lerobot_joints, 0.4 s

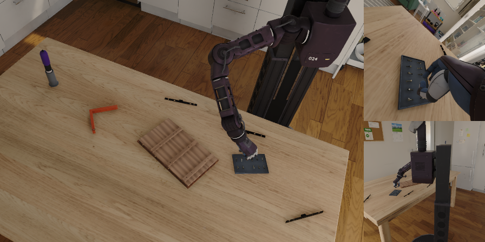R joints 74 69 -108 86 -51 35 109, 447 -303 58, -2 2 -100, 51 86 0, 2, tips 14 29 90, 15 50 92, 6 36 62, -8 34 55, -18 33 50. Torso joints 677. Base. Camera 1180 -642 1208, -62 4 -79, 0 100 6
{"j1.pos": 73.7, "j2.pos": 68.9, "j3.pos": -108.0, "j4.pos": 86.4, "j5.pos": -50.6, "j6.pos": 35.4, "j7.pos": 109.2, "grip.pos": 2, "thumb_x.pos": 14.5, "thumb_y.pos": 29.0, "thumb_z.pos": 90.1, "index_x.pos": 15.0, "index_y.pos": 50.1, "index_z.pos": 91.9, "middle_x.pos": 5.6, "middle_y.pos": 36.4, "middle_z.pos": 61.8, "ring_x.pos": -8.0, "ring_y.pos": 33.6, "ring_z.pos": 55.1, "little_x.pos": -18.2, "little_y.pos": 33.1, "little_z.pos": 50.2, "t1.pos": 676.8, "forward.pos": 0.0, "left.pos": 0.0, "turn_left.pos": 0.0}

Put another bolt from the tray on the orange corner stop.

{"j1.pos": 70.2, "j2.pos": 62.7, "j3.pos": -107.9, "j4.pos": 83.5, "j5.pos": -50.5, "j6.pos": 33.0, "j7.pos": 104.7, "grip.pos": 2, "thumb_x.pos": 14.5, "thumb_y.pos": 29.1, "thumb_z.pos": 90.7, "index_x.pos": 14.6, "index_y.pos": 50.0, "index_z.pos": 91.9, "middle_x.pos": 5.6, "middle_y.pos": 36.4, "middle_z.pos": 61.6, "ring_x.pos": -8.0, "ring_y.pos": 33.5, "ring_z.pos": 55.0, "little_x.pos": -18.1, "little_y.pos": 33.1, "little_z.pos": 50.3, "t1.pos": 676.5, "forward.pos": 0.0, "left.pos": 0.0, "turn_left.pos": 0.0}
